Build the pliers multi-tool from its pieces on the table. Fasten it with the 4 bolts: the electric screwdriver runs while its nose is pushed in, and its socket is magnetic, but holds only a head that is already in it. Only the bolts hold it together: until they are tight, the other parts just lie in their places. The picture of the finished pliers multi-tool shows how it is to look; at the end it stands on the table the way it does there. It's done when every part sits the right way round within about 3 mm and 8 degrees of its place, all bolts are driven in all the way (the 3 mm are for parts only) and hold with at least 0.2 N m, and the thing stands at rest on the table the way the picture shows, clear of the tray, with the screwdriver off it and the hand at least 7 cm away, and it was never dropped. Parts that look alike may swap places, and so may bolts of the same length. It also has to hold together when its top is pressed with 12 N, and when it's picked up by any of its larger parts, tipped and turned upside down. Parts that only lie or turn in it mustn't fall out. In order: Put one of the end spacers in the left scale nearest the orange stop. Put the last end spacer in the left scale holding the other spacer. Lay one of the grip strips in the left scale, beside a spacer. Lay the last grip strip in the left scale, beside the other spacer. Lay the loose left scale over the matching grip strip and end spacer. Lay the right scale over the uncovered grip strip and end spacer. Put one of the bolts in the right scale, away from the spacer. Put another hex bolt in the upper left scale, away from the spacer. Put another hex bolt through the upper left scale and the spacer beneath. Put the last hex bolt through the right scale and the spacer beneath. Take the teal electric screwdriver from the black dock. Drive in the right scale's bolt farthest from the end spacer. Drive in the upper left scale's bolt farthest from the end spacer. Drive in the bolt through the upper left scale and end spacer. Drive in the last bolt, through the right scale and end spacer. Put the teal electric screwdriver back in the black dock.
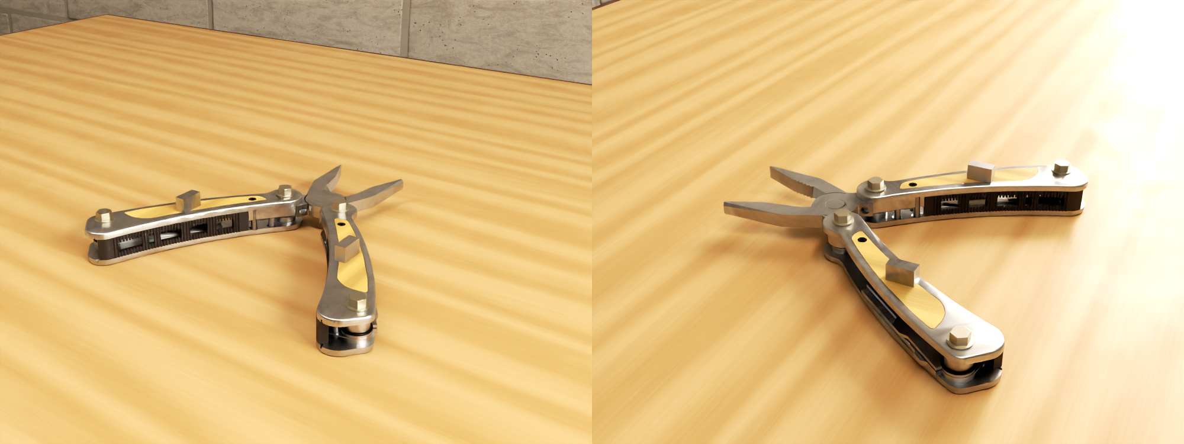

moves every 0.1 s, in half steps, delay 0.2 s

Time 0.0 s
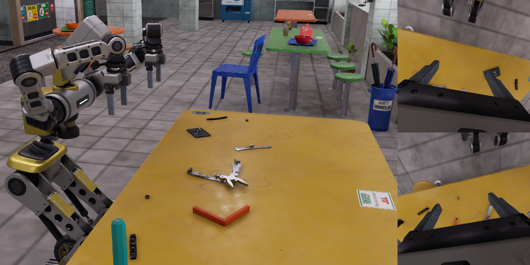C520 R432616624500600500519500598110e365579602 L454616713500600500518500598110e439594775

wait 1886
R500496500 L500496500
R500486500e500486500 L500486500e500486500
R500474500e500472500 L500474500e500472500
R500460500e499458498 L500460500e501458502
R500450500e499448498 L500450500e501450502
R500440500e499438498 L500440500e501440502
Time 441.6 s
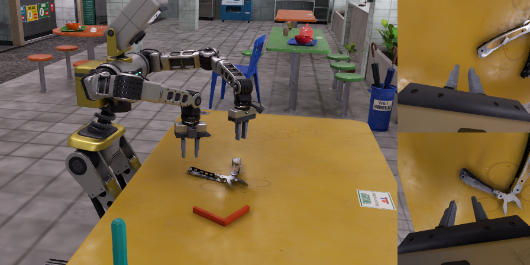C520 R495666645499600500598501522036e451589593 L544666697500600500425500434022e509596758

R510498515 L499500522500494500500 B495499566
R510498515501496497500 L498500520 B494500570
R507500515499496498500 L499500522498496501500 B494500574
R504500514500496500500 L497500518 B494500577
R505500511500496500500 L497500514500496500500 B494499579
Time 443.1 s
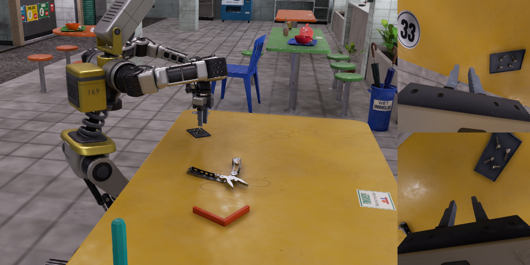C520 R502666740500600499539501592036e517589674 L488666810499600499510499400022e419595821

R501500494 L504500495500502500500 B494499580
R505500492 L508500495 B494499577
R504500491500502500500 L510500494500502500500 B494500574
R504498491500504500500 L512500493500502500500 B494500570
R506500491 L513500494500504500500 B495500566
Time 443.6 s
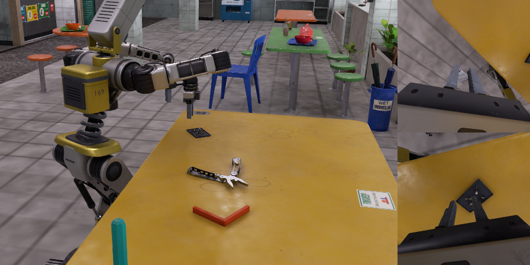C520 R487666765500600499511501599036e520589705 L454666828500600499537499407022e385595819

R510500489500504500500 L516498492500504500500 B495500561
R511500488500504500500 L519500493500504500500 B495500557
R510500486500504500500 L519500493500504500500 B496499552
R510500486501504502500 L520498494500504500500 B496499546
R513500487501506502500 L523500495500504500500 B497500540
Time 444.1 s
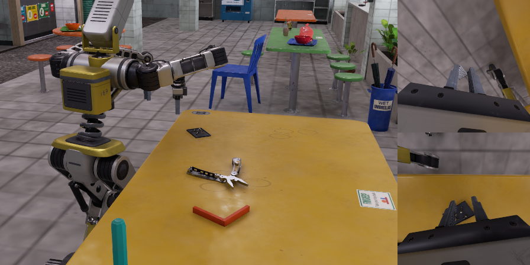C520 R473666779500600499492501600036e517589727 L429666834500600499554499416022e363596810

R513500487500506500500 L523500495500506500500 B497500535
R513500487499504498500 L523500495500506500500 B498500529
R515502486500506500500 L523500495500506500500 B498500523
R517500485500506500500e509494480 L526500493500506500500 B499500516
R517500485500506500500 L527500495500506500500 B499500510
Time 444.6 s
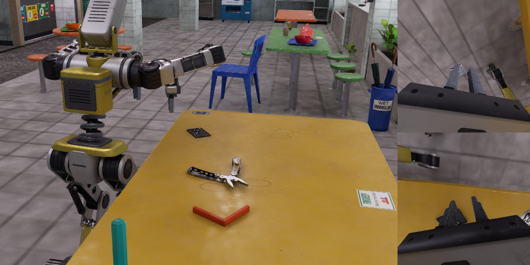C520 R466666783500600499485501599036e516589736 L418666835500600499560499420022e355597804

R518500487500506500500 L530500495500506500500
R517500485500506500500 L528500496501504502500 B495500497
R517500485500506500500 L527500495501506502500 B487500491
R517498482500506500500 L527500490502506499500 B476500485
R515498483500506500500 L525498491502506499500 B467501479
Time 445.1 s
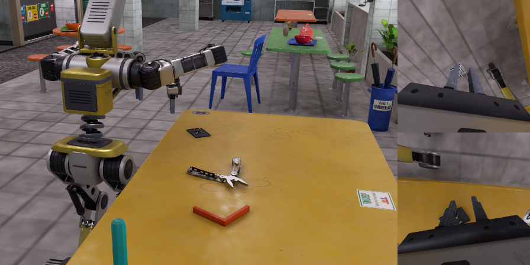C520 R470666777500600499490501599036e518589728 L424666832499600499556499417022e361598800

R514500484500504500500 L525498491500506500500 B459501474
R514500484500504500500 L524498492500506500500 B452501469
R514498484500506500500 L522500491 B446502465
R511498484 L521498492502504499500 B440502461
R508500486502504499500 L517498494 B436503458
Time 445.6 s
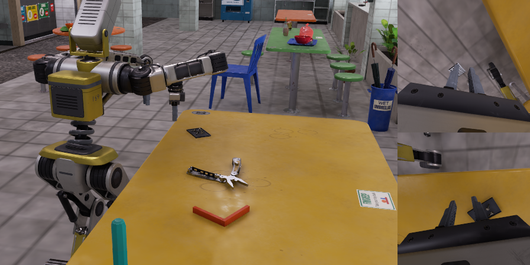C520 R474666743499600499505501600036e515590688 L437666804500600499543499410022e370599779

R507500489 L516500492500504500500 B433503456
R506500491500502500500 L512500493 B430503454
R506500494 L508500495500502500500 B429503454
R503500493500502500500 B429503454
R500500500 B431503455
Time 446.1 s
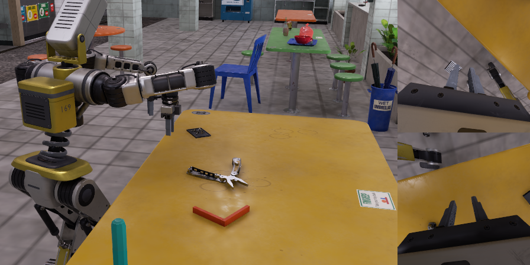C520 R468666693499600500523500597036e499591631 L444666760499600499525499403022e374600746

L498500504 B434503456
R499500506 L496500505 B438502459
R495500508498498501500 L493500507500498500500 B443502463
R495500510500496500500 L490502511500496500500e491490508 B449502467
R495500515499496498500 L487502513 B456501471
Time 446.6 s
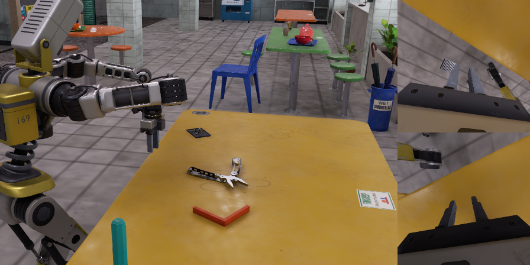C520 R454666650499600500538500592036e475591584 L440666719499600499510499400022e369600717

R496500517500496500500 L485502514500496500500 B464501476
R496502517500496500500 L486504516500496500500 B473500482
R496500519500496500500 L486500518500496500500 B482500488
R495500522498494501500 L481500519500494500500 B491500494
R494502520 L482500516 B499500494
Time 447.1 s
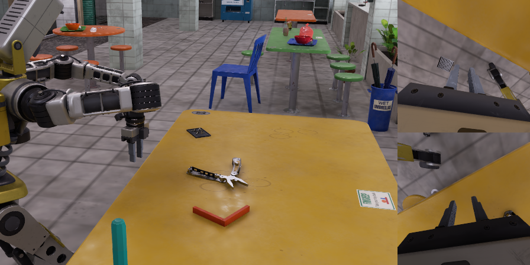C520 R443666632500600500542500591036e461589566 L432666703499600500505500400022e362598706

R497502511500498500500 L492500510 B508500487
R503500493500502500500 L510500494498502501500 B517500475
R508500476500506500500 L524502478498506501500 B525499463
R509502466500510500500 L530502469500508500500 B531498452
R507502462500510500500 L532500464500510500500 B537498442
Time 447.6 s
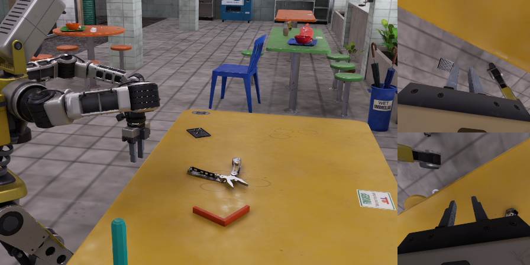C520 R448666629500600499548501587036e462589562 L443666700499600499498499400022e373598708

R502500466500510500500 L527500464500510500500 B542498434
R501500471500508500500 L521502470500508500500 B547497427
R498500475500506500500 L517500475500508500500 B550496423
R497500481500506500500 L512500478 B551496422
R498500489 L505500485502504499500 B550496422
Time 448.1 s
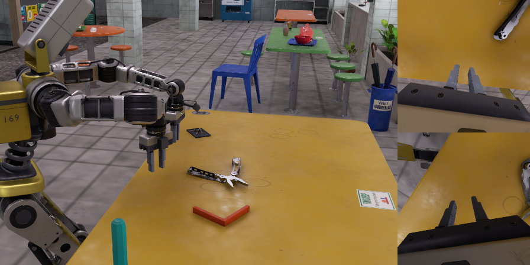C520 R469666607500600500574500567036e461591538 L486666676499600499466499406022e420600701

B548497424
R501500502 L499500503500500500500 B546497429
R503500508500498500500 L499500513500496500500 B542497435
R507500515500496500500 L497500521499494498500 B537498443
R509500518500494500500 L495500527499494498500 B530499453
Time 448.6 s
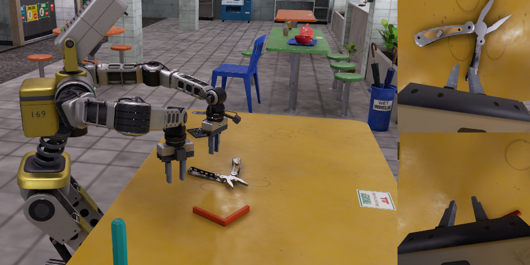C520 R485666587500600500590500543036e459591522 L520666648499600500441499419022e463600689

R512498526500492500500 L496498535500492500500 B523499465
R515500531500490500500 L496498543500490500500 B515499477
R516500533500488500500 L494498546500490500500 B507500489
R515500535500488500500 L493500549500490500500
R513498532500492500500 L494500544500490500500
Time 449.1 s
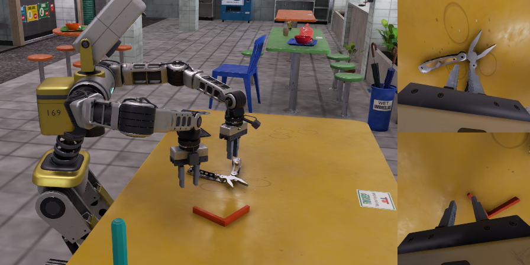C520 R494666583499600500592501540036e463590522 L532666643499600500438500422022e480598692

R510500520500494500500 L496500528
R505500508 L499500513
hold
L500500500500498500500
hold
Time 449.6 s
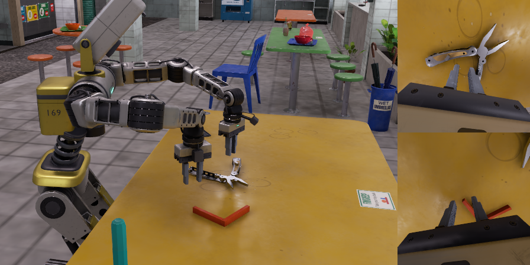C520 R496666588499600500590501544036e467590526 L531666650499600500442500419022e479597698

hold
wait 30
R502500492500504500500
R505502478500508500503
R510504456500516500500
R515506434500524500494
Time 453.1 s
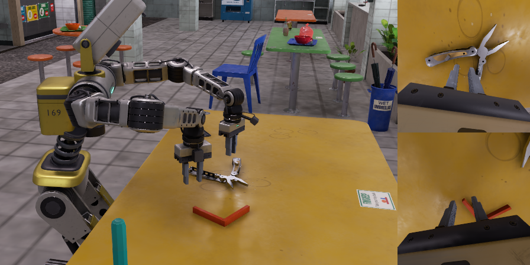C520 R496666587499600500590501543036e466590524 L531666650499600500442500418022e480597698

R518508413500532500500
R520508400500536500500
R522508396500538500500
R524510395498538501497e453510470
R524510395498540501507
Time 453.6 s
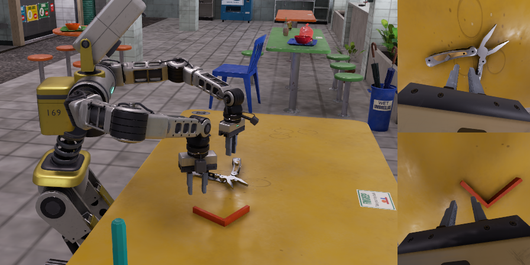C520 R501668566499600501598500518033e453594513 L531666650499600500442500418022e480597698

R525510397499540498500
R524510395499538498500
R525510392499538498496
R526510394498540501500e490502495
R525510397498540501500
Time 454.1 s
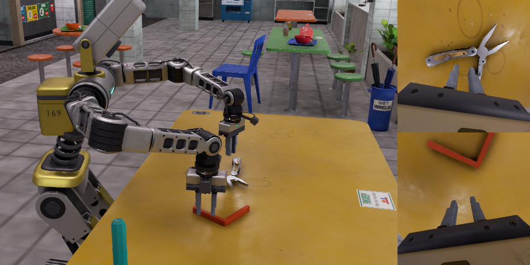C520 R508671535500600501598500478026e444597508 L531666650499600500442500418022e480597698

R525508397499538498500
R525510392499538498497
R526510394499538498500
R525510397497538499500
R523512405498536501500
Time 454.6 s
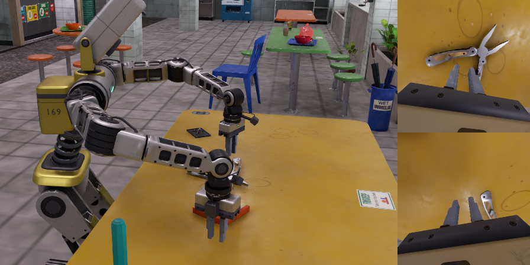C520 R514673510500600501585501447023e446599509 L531666650499600500442500418022e480597698

R522514418500530500500
R517520440499522498500
R510524463499514498500
R505522482499508498500
R503516493
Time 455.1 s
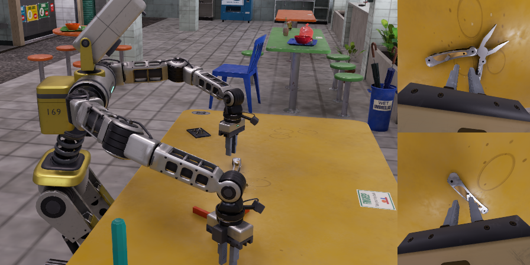C520 R520677489500600500568500426023e456603515 L531666650499600500442500418022e480597698

R502508499
R500504500
hold
hold
hold
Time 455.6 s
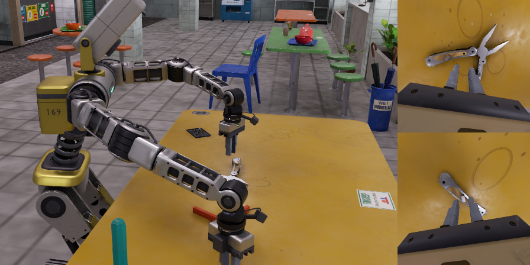C520 R520680487501600500566500425023e457605516 L531666650499600500442500418022e480597698

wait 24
R500504500
R498510501
R498520501
R498528501
R500526500
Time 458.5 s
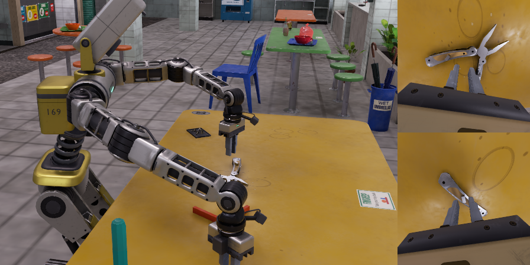C520 R520683487500600500566500425023e457606516 L531666650499600500442500418022e480597698

R500520500
R500512500
R500504500
hold
R500500500499500503477
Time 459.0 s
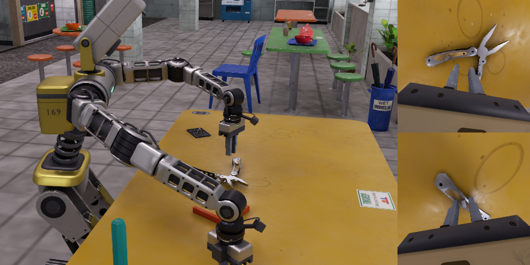C520 R520687487500600500566500425023e458608517 L531666650499600500442500418022e480597698

hold
R500500500500500500500
hold
hold
hold
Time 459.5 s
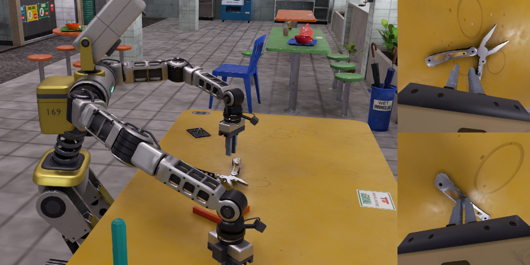C520 R520687487500600500566500425007e459608517 L531666650499600500442500418022e480597698

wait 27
R500496500 L499500506
R500490500 L494500513
R499478506500498500500 L487500532
R499464517500496500500e485468488 L481500552
R498456534500492500500 L474498571e479490575
R496460554500488500500e468466480 L466498585
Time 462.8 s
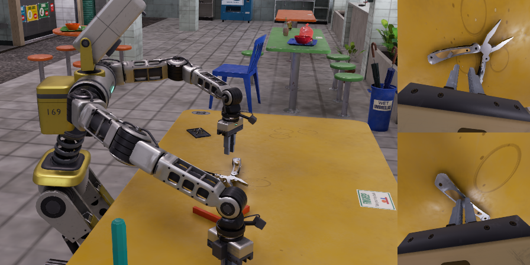C520 R520683489500600500567500426007e457605516 L529666656499600500442500418022e478595705

R492474574501482502500 L461502593e463496592
R495480593502478499500e477474486 L462496594
R490494601500478500500 L461504595
R492494604500476500500 L464498593
R489498603501476502500 L461502595
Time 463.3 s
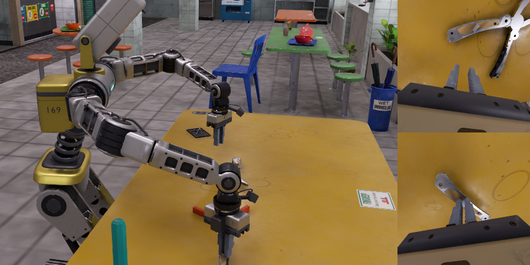C520 R518676509500600499578500438007e449598511 L519666680500600500442500418022e468592728

R492494604503476501500 L462498594
R492496604503476501500e515490509 L465498588500500500500
R492498604500476500500 L471500577e445508548
R492498604500476500500e529488520 L479500560
R493496601500476500500 L485502540
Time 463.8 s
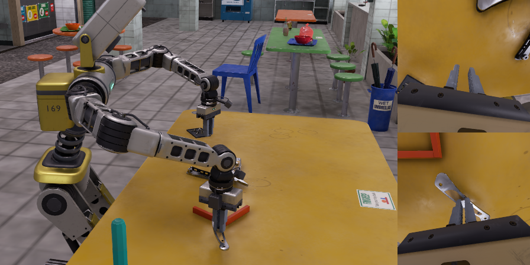C520 R515676537500600500590500457007e452597512 L509666704500600500442500418022e453593745

R496490602500476500500 L492498521
R491496602501476502500 L495500508
R492496604503476501500
R492496604500476500500e548488543
R492494604500476500500 L500500500
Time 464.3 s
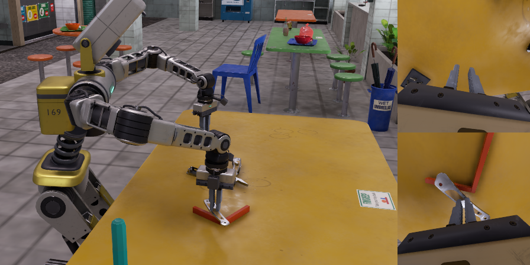C520 R513675564500600500598500478007e462594520 L507666709500600500442500418022e448594748

R492494604500476500500
R491496602502476499500
R491498602502476499500e548492565
R492496604501476502500
R492496604500476500500
